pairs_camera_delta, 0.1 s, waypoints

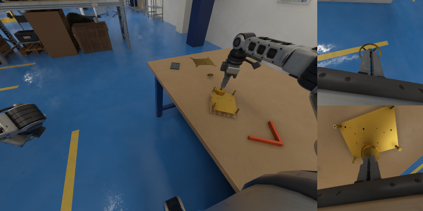R 343 -111 627, 0 70 71, -38 66 -65, 4. L -507 110 455, -70 37 61, 12 -78 61, 4. Base. Head -20 45. Camera 499, 0 -71 -71

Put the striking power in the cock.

R: position x=+6 y=+7 z=+4 rotation rx=+0.0 ry=-2.8 rz=-2.8 grip=-4 | L: position x=+0 y=+0 z=+0 rotation rx=+0.0 ry=-0.6 rz=-0.7 grip=-4 | base forward=+0 left=+0 turn_left=+0.0 | head pan=+0.1 tilt=+0.0
